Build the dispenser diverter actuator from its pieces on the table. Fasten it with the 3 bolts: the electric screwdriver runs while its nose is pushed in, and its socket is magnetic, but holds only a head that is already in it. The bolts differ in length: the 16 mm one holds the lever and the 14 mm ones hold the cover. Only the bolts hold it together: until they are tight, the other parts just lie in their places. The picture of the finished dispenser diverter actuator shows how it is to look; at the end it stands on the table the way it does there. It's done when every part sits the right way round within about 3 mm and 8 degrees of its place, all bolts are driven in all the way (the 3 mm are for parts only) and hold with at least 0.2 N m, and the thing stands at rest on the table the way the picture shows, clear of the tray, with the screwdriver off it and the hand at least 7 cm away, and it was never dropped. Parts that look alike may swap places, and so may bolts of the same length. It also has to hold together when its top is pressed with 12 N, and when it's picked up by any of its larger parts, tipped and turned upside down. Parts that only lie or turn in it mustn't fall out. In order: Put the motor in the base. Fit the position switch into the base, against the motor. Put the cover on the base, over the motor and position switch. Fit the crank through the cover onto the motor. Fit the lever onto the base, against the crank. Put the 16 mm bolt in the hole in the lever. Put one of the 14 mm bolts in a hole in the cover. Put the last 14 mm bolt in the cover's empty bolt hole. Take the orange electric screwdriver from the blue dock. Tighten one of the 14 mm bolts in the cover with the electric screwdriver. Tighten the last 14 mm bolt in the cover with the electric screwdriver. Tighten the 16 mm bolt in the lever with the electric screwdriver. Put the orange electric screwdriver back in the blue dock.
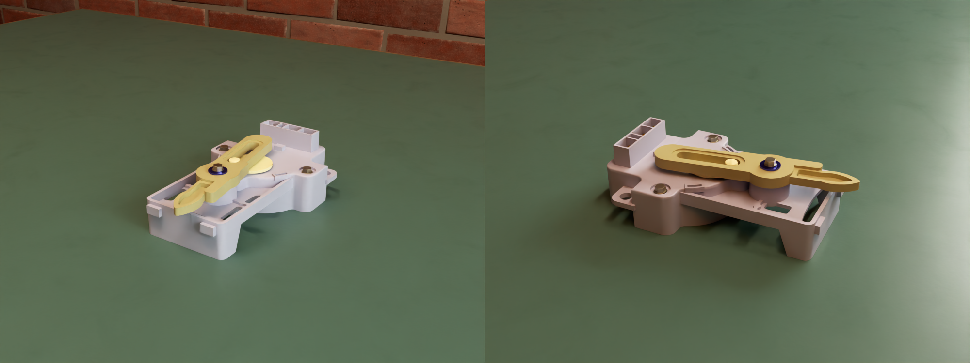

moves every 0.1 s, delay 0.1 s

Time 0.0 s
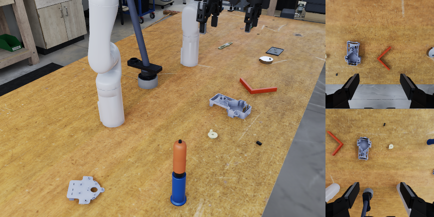C534 R538581491500600500446500416085e460499481 L593600550500600500555500584085e557500617

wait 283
R499501499500501500500 L501501501500499500460
R497503496500503500500 L502502503500497500460
R493507491500506500500 L505503507500493500460
R490511485500509500500 L508505510500490500460
R486514479500513500500 L511507514500486500463
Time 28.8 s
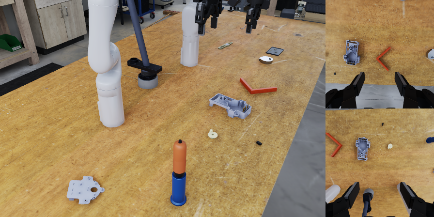C534 R536583489500600500442500419085e458499481 L594601551500600500550500586056e557500617

R482516474500516500500 L512509517500483500500
R479517471500518500500 L513510518500481500500
R477517470500518500500 L513511518500481500500
R478517471500518500500 L513511518500481500500
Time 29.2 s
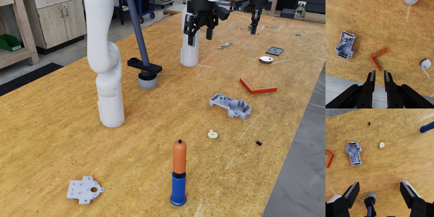C534 R529590479500600500425500433085e452498483 L599605557500600500529500596020e556500619

R481516471500518499500 L513509517500481500500
R482517471500518500500 L513509517500481500500
R481518471500518500500 L513510517500481499500
R481518474500517500500 L513511519500481500500
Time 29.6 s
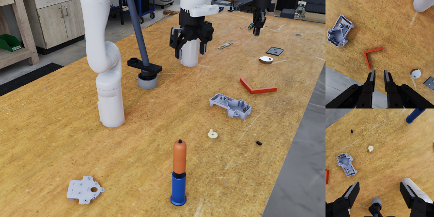C534 R520597467500600500410500455085e446498485 L604609565499600500501500600020e557500619

R484515478499514500500 L513510519500481500500
R488512484499511500500 L513510519500481500500
R493508489499507500500 L513511518500482499500
R496504494500504500500 L514511519500481499500
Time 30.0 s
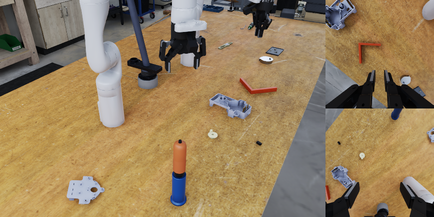C534 R513604458500600500403500476085e445498486 L610614572499600500473499596020e558500620

L512510517500481500500
L512510518500481500500
R500500500 L512510518500481500500
L512510517500481500500
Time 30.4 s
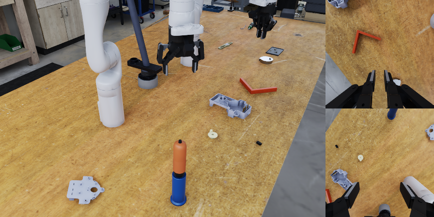C534 R512605456500600500402500479085e445498486 L616618580499600500447499585020e560501620

L513510516500481500500
L513510517500481499500
L513510518500481499500
L512510518500482500500
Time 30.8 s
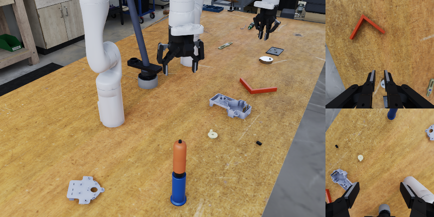C534 R512605456500600500402500479085e445498486 L621623587499600500425499567020e563502620

L513510517500482500500
L514510517500481499500
L513511518500481499500
L512511519500481500500
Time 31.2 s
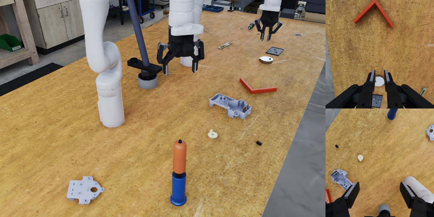C534 R512605456500600500402500479085e445498486 L627627594500600500410500544020e567503620

L513510518500481500500
L514509517500481500500
L513510519500481500500
L513509519500481499500
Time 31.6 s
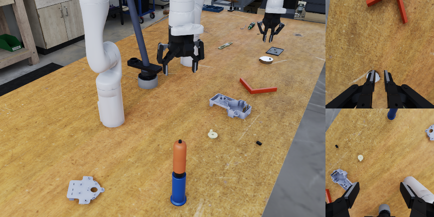C534 R512605456500600500402500479085e445498486 L633631602499600500401499517020e573504620

L512510518500481499500
L512510516500481499500
L512510516500481500500
L513510517500482500500
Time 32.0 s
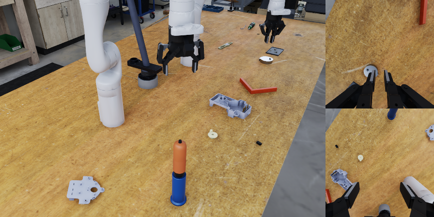C534 R512605456500600500402500479085e445498486 L638636609500600500401500488020e577506620

L513510519500481500500
L512512519500481500500
L513511519500481499500
L513511518500482500500
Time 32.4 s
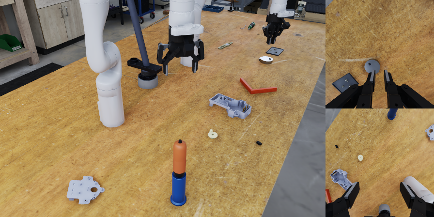C534 R512605456500600500402500479085e445498486 L644640617500600500408500461020e584509620

L513511517501483500500
L511514514500485499500
L508517511500488499500
L504519509500492500500
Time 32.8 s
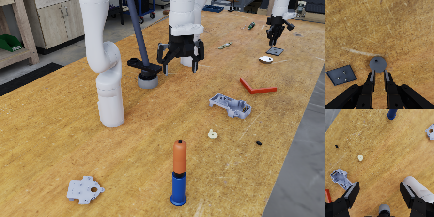C534 R512605456500600500402500479085e445498486 L649645623500600500420500440020e590513621

L503520503
L501517501
L500512500
L500506500
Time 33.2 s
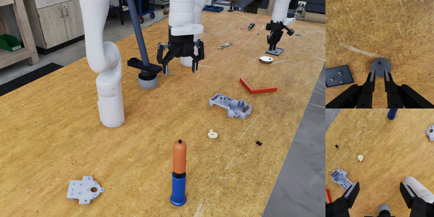C534 R512605456500600500402500479085e445498486 L651653626499600500425499434020e596517621

hold
hold
hold
hold
hold
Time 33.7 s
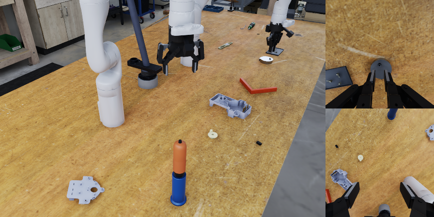C534 R512605456500600500402500479085e445498486 L651655626500600500425500434020e597517621

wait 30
L500502500500499500500
L500504500
L500509500500499500500
L500514501500499500500
L499517501500498500500
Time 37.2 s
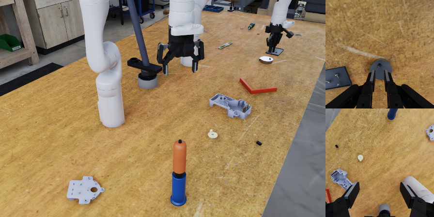C534 R512605456500600500402500479085e445498486 L651657626500600500426500433020e598518621

L498516501500498500500
L499514501
L499512501500499500500
L500510500
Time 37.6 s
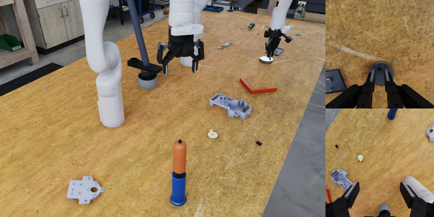C534 R512605456500600500402500479085e445498486 L650663626500600500427500432020e602521621

L500508499
L501505500
L501503500
hold
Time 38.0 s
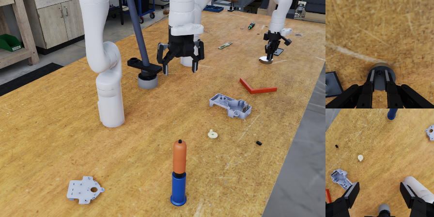C534 R512605456500600500402500479085e445498486 L650666626500600500428500431019e604523621

L500503499500500500490
L500503499500500500490
L500503499500500500490
L500503500500500500491
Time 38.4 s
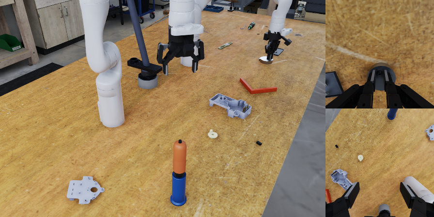C534 R512605456500600500402500479085e445498486 L650666626500600500428500431009e604523621

L500501500
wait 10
L500499501
L500496501
L499493501
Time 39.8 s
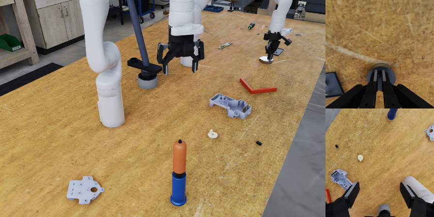C534 R512605456500600500402500479085e445498486 L650666626500600500427500431007e604523621

L500489500
L501488499
L502489499
L501492500
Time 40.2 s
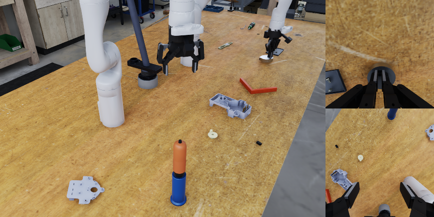C534 R512605456500600500402500479085e445498486 L650663626500600500428500431007e602521621

L501494500
hold
hold
hold
